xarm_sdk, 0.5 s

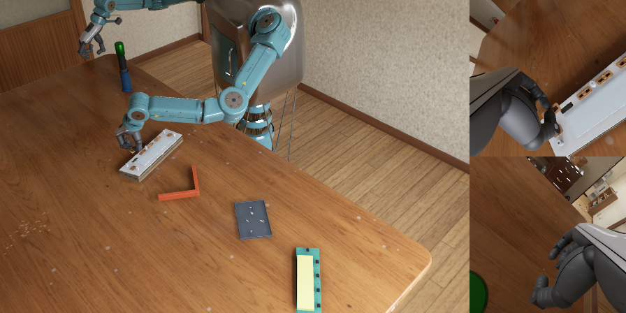R 571 -342 163, 0 0 -100, 97 23 0, 19, tips 17 23 106, 17 70 108, 6 43 74. L 606 218 77, -8 13 -99, -55 82 16, 0, tips 18 -37 106, 19 -56 107, 7 -45 63. Base. Camera 858 1424 1044, -36 -68 -64, -88 48 -1
right.set_servo_cartesian([571.3, -342.1, 162.7, -179.9, -0.3, 103.1])
right.set_gripper_position(165)
right.move_thumb(16.9, 23.3, 106.3)
right.move_index(16.8, 70.4, 107.6)
right.move_middle(6.2, 43.4, 74.2)
left.set_servo_cartesian([605.8, 218.1, 77.4, 171.1, 0.3, -146.5])
left.set_gripper_position(0)
left.move_thumb(17.5, -37.0, 106.5)
left.move_index(18.9, -56.4, 107.3)
left.move_middle(6.5, -45.4, 63.1)
base.move(0.0, 0.0, 0.0)

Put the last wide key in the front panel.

right.set_servo_cartesian([570.9, -340.2, 163.7, -179.8, -0.1, 102.9])
right.set_gripper_position(166)
right.move_thumb(16.8, 23.1, 106.3)
right.move_index(16.7, 70.4, 107.6)
right.move_middle(6.1, 43.7, 73.4)
left.set_servo_cartesian([605.5, 219.8, 77.3, 171.4, 0.3, -146.5])
left.set_gripper_position(2)
left.move_thumb(18.0, -43.3, 102.9)
left.move_index(18.9, -52.0, 105.7)
left.move_middle(6.5, -45.3, 63.4)
base.move(-0.1, -6.5, -0.9)
